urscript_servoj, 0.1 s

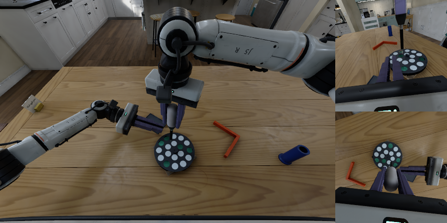R joints 92 17 -82 104 -86 98 -70, 388 -14 208, 1 1 -100, 39 92 1, 33. L joints 43 37 -61 74 -46 67 -97, 444 32 80, -18 -95 -27, -98 18 0, 9. Torso joints 342. Base. Head 0 50. Camera 147 0 547, 64 0 -77, 0 -100 0
servoj([1.6130, 0.2909, -1.4248, 1.8106, -1.5083, 1.7071, -1.2146]) # right
rq_move(189) # right
servoj([0.7517, 0.6473, -1.0671, 1.2987, -0.8035, 1.1632, -1.6845]) # left
rq_move(238) # left
set_torso([0.342])
set_base([0.000, 0.000, 0.0000])
set_head([-0.0005, 0.8733])

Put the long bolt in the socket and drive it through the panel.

servoj([1.5823, 0.3376, -1.4407, 1.8986, -1.5229, 1.6916, -1.2235]) # right
rq_move(255) # right
servoj([0.8106, 0.6873, -1.1605, 1.4980, -0.9552, 1.0075, -1.4844]) # left
rq_move(247) # left
set_base([0.000, 0.000, -0.0001])
